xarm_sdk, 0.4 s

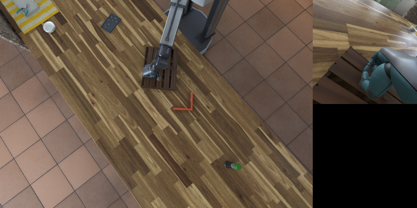R 676 353 45, -11 14 -98, 72 -67 -17, 0, tips 18 42 103, 20 53 103, 7 33 73, -8 30 66, -17 31 59. Base. Camera 926 781 1434, -11 -17 -98, -79 61 -2
arm.set_servo_cartesian([676.2, 353.0, 44.9, -169.9, -1.3, 46.7])
arm.set_gripper_position(0)
arm.move_thumb(17.6, 42.1, 102.8)
arm.move_index(19.7, 52.9, 102.8)
arm.move_middle(6.9, 32.7, 73.1)
arm.move_ring(-7.7, 29.7, 66.0)
arm.move_little(-17.1, 30.8, 58.9)
base.move(0.0, 0.0, 0.0)

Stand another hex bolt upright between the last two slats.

arm.set_servo_cartesian([677.1, 354.0, 40.7, -169.7, -1.3, 46.7])
arm.move_thumb(17.8, 45.3, 100.7)
arm.move_index(20.7, 50.0, 100.7)
arm.move_middle(6.8, 32.7, 71.8)
arm.move_ring(-7.8, 29.9, 63.6)
arm.move_little(-16.2, 31.1, 58.4)
